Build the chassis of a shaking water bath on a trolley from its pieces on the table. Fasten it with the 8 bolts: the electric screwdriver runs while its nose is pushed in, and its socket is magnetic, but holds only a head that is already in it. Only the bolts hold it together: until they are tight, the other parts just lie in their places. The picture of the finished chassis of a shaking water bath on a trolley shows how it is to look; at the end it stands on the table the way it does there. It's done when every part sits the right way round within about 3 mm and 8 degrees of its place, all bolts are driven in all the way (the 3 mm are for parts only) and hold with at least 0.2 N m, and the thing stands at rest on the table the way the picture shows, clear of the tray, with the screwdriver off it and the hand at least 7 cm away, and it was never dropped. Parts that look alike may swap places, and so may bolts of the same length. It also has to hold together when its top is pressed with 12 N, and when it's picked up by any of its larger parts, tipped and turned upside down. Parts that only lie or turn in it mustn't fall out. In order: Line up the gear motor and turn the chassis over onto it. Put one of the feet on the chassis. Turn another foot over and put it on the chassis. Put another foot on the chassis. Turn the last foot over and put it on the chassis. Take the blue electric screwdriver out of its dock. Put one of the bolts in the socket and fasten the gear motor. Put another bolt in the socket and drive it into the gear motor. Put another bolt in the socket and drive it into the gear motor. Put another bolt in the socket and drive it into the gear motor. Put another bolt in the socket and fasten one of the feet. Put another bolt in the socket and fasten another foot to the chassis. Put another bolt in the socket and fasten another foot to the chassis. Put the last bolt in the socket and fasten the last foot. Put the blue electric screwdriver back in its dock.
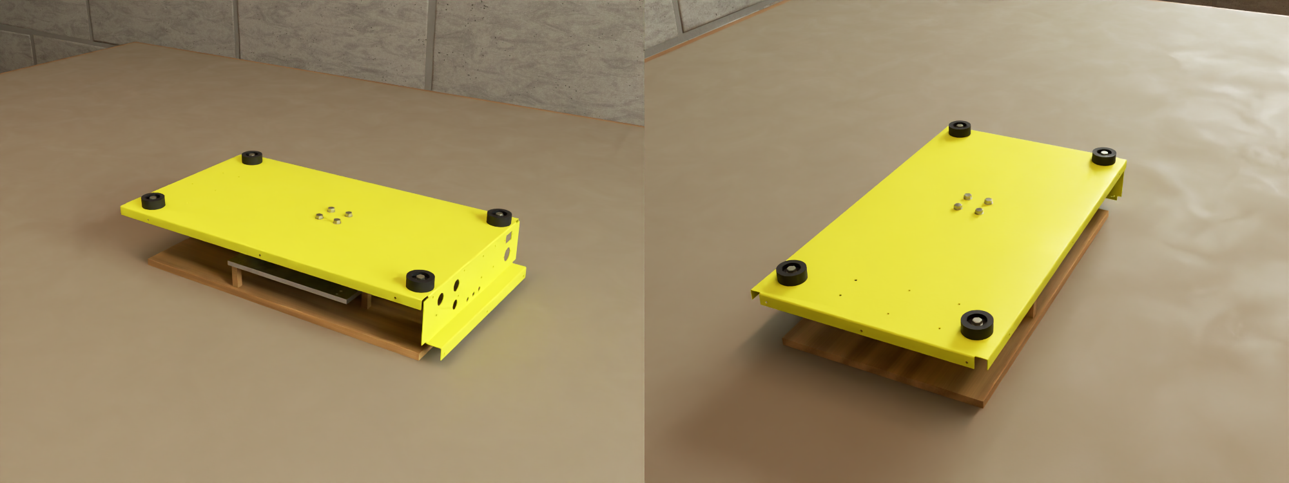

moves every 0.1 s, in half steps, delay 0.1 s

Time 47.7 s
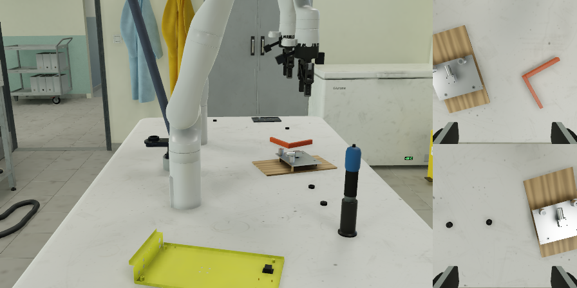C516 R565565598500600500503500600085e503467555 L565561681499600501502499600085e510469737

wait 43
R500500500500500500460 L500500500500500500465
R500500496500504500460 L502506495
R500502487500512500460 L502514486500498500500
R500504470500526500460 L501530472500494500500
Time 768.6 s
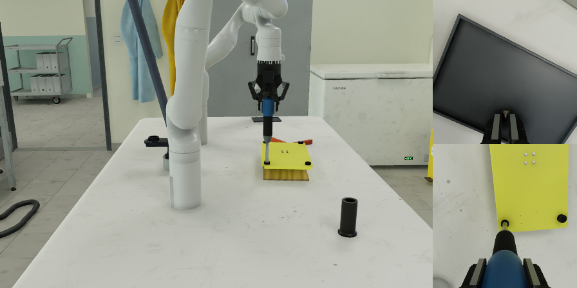C516 R537578607500600500598500479036e485463560 L564634824500600502587499549007e538500774

L499504503
L499504503
hold
L498504501501500502493
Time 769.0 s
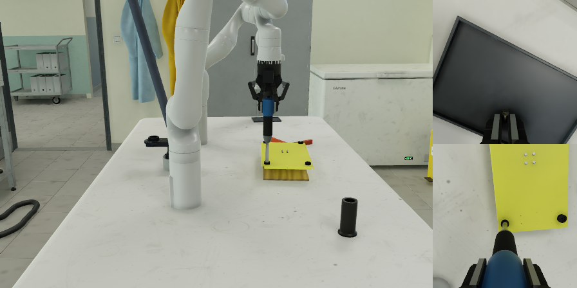C516 R537578607500600500598500479036e485463560 L564634824500600502587499548007e538501774

hold
hold
hold
hold
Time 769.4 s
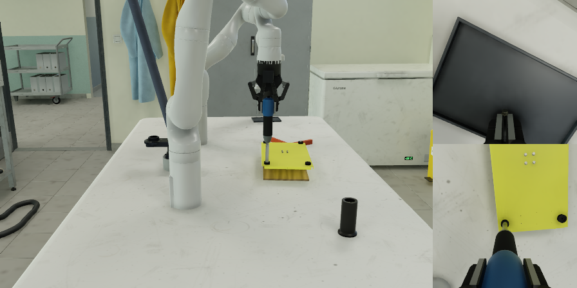C516 R537578607500600500598500479036e485463560 L564634824500600502587499548002e539501774

L500502500
L499496498500502500500
L498484492498504501500
L497472481497512499500
L498474458497526499500
L497482434496538500500
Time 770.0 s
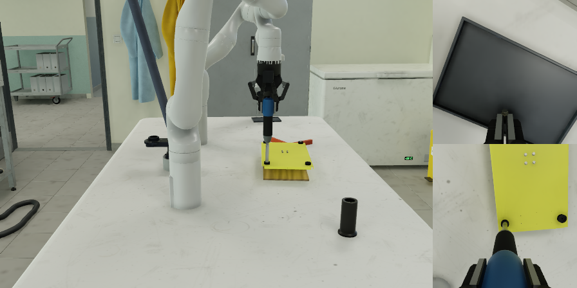C516 R537578607500600500598500479036e485463560 L563631821500600501591499542002e536496772

L498486418496546500500
L495486412496548500500
L494490406495550498500
L493490404495554498500
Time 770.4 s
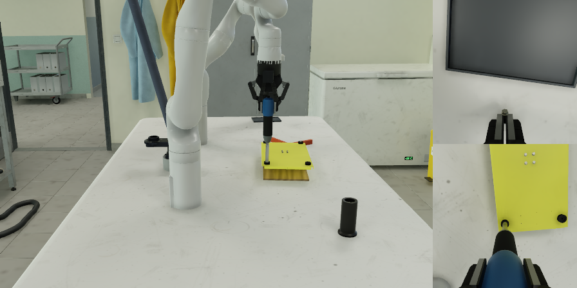C516 R537578607500600499598500479036e485463560 L562628804500600498600500509002e531489765

L490488408494554497500
L488488407492554497500
L491488410494554497500
R499510498 L496490405494554497500
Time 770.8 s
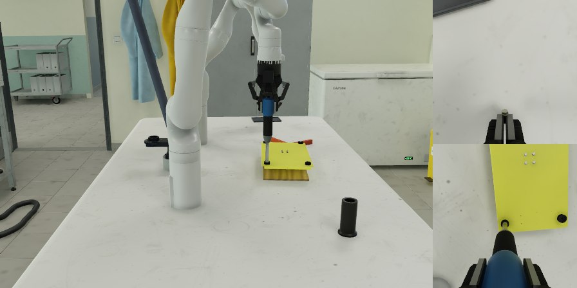C516 R537578607500600500598500479036e485463560 L560625784500600493595497468002e526482759

L497490404493554495500
L497490404493554495500
L492488407493554495500e476482488
L489488406492552493500
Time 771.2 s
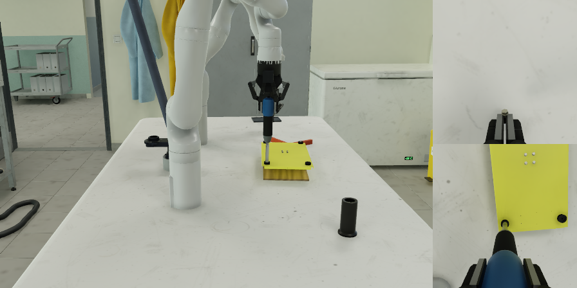C516 R537578607500600499598500479036e485463560 L560623764500599488574492433002e521478755

L491488410494550492500
L495490412494550492500
L495488408492550493500
L492488403492552493500
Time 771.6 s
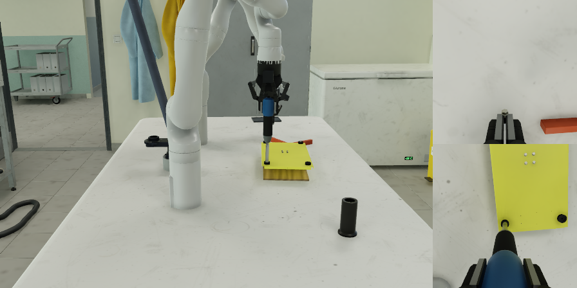C516 R537578607500600500598500479036e485463560 L559621745500599484542485410002e518476751

L489486406493554490500
L489484411492554489500
L492486407492552489500
L493488404492552489500
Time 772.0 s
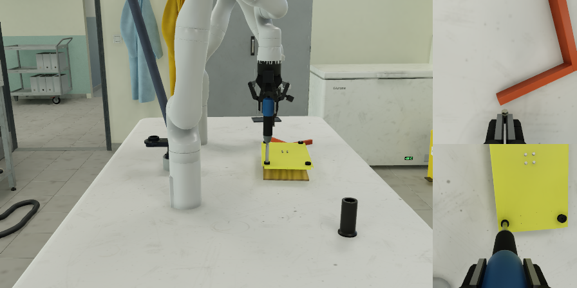C516 R537578607500600500598500479036e485463560 L557618724500598479502479402002e516474747

L495490403492554489500
L493492404492554489500
L492490403492552489500
L492488403493552486500
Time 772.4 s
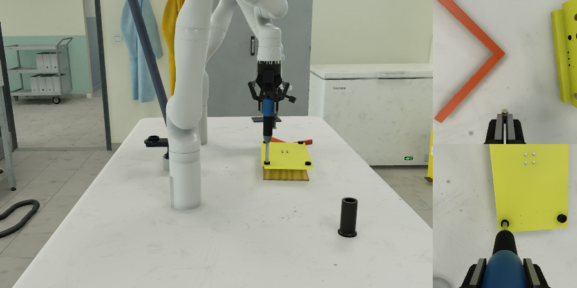C516 R537578607500600499598500479036e485463560 L556616703498597474461475411002e519474744

L496488405493552486500
L493490409493552486500
L492490416493548486500
L490492417493546486500
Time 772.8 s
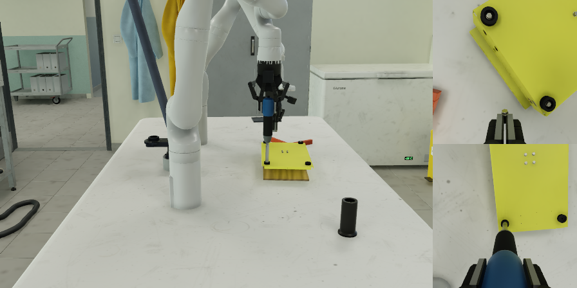C516 R537578607500600499598500479036e485463560 L555613682497595470428477435002e523475739

L491494410492548484500
L490498404492550484500
L494500402492550484500
L496502403493550481500
